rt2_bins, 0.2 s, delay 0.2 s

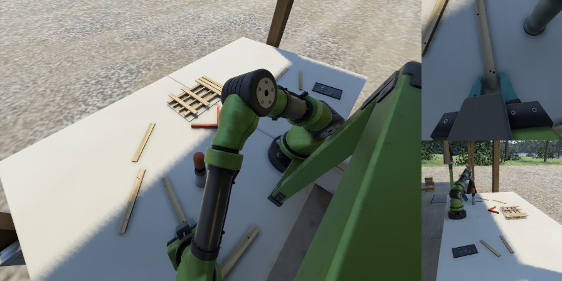R 120 454 778, 45 -13 -88, -29 -96 -1, 38. Camera 29 445 1297, 40 -44 -80, -74 -67 0

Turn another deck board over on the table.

0 128 128 128 128 128 128 255
